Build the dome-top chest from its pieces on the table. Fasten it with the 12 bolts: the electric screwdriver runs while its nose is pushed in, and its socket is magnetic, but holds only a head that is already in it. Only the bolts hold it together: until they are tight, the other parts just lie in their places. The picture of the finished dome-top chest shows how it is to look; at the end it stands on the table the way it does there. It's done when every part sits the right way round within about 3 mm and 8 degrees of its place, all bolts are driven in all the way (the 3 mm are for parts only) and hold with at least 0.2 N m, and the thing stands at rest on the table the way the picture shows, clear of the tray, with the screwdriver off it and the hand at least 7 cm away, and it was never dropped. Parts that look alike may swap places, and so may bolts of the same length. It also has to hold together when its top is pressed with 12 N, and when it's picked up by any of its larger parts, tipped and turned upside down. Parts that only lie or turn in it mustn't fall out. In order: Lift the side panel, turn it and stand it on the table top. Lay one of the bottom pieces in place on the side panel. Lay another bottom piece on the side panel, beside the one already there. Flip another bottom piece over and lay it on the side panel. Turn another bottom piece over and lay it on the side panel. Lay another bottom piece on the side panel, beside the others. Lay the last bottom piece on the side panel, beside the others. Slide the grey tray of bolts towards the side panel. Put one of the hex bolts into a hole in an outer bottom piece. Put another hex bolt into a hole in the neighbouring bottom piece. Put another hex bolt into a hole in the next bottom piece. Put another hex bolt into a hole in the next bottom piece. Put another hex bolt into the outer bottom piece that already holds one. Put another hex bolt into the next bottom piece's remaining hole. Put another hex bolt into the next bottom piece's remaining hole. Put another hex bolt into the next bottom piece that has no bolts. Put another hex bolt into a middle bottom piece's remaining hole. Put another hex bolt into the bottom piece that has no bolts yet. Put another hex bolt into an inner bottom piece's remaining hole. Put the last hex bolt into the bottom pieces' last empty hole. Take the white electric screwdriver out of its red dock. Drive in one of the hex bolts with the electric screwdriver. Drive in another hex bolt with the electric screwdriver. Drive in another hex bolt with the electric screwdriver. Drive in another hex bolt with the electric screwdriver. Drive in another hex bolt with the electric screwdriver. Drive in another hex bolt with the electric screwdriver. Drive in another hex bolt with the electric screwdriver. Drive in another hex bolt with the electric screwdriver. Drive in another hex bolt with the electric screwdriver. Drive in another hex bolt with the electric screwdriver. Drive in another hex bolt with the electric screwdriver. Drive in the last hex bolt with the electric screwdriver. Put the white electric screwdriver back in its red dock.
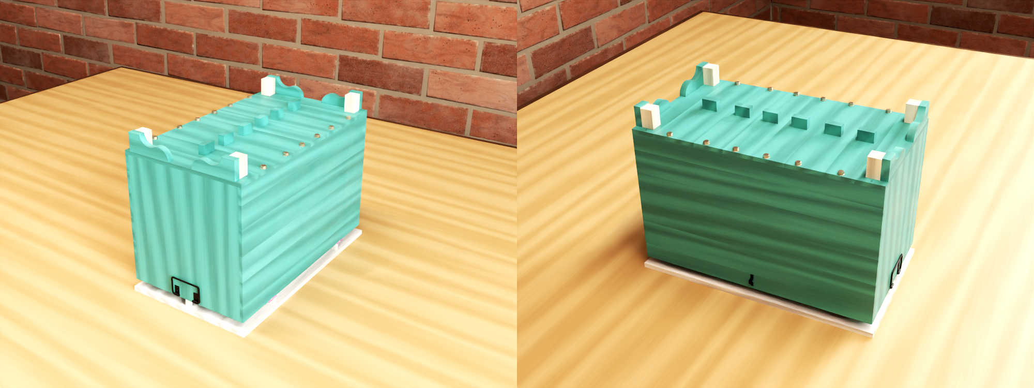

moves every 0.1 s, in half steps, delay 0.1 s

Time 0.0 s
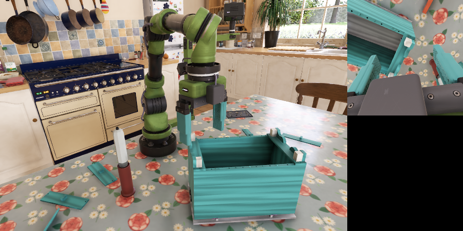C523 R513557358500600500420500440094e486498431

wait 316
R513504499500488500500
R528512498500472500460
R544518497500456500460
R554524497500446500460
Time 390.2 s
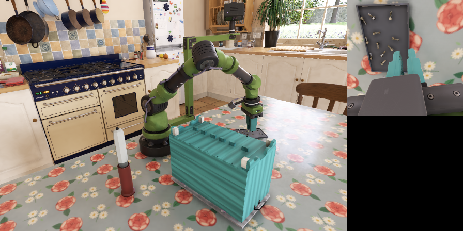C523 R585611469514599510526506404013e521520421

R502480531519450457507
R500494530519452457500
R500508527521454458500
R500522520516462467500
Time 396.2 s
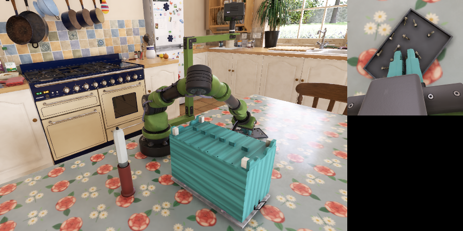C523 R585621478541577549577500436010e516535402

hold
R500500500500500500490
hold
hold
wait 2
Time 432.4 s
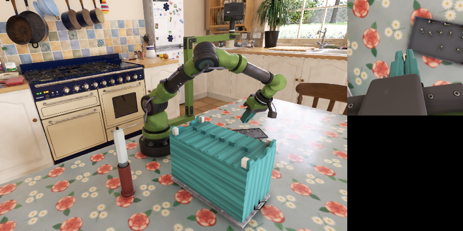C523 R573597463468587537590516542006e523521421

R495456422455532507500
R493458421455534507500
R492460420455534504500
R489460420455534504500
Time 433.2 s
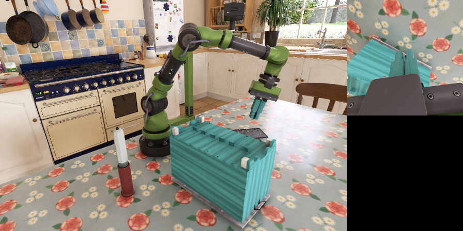C523 R569579429470595491593527476006e512506434

R477462419457534501500
R475464419457536501500
R470470419454536501500
R467486424458534504500
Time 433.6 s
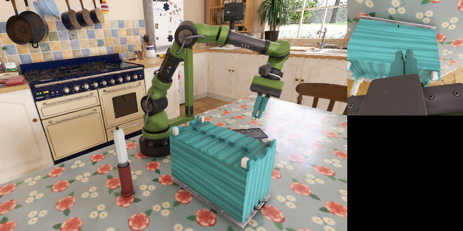C523 R565571411465589470583514446006e510503437

R461504432464530506500
R463520446472522507500
R470528466484514505500
R482522484492508504500
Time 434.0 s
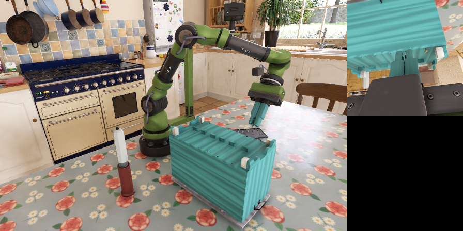C523 R557573398455578457570501429006e511504437

R494510495
hold
hold
R500500500
hold
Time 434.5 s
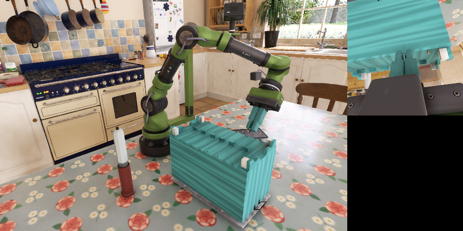C523 R556575397453577457568500427006e511505436

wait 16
R497500498
R487504491e490498490
R483506485
R487508488
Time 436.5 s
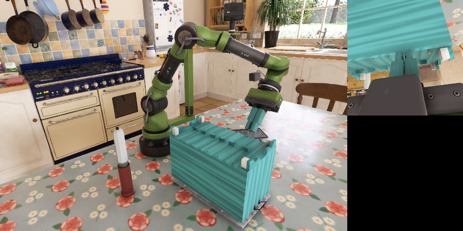C523 R554576395453577457568500427006e510504435

R494508495
R497506498
R500504500
R500504500
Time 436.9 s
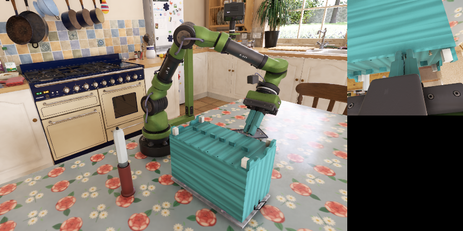C523 R553577394453577457568500427006e509504434

hold
hold
R499500502
R498500499
R500502497
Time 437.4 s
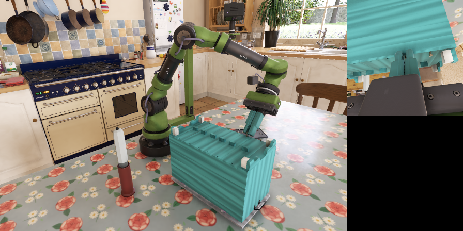C523 R553577394453577457568500427006e509504434

R501502496
R502502497
R503500500
R503500502
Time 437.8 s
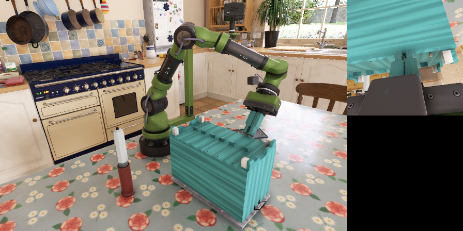C523 R553578394453577457568501427006e510504434

R500500503
R499500502
R497502500
R497502498
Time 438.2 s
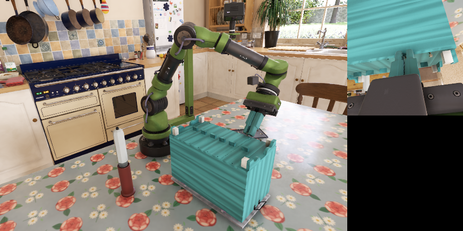C523 R553578394453577457568500427006e509504434

R500500497
hold
R503500500
R503502500
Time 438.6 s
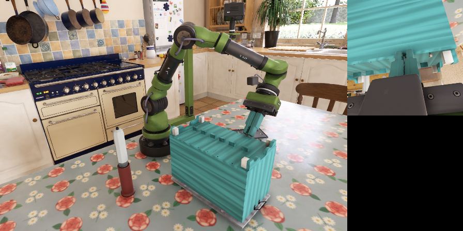C523 R553578394453577457568500427006e509504434

R500504500
hold
hold
hold
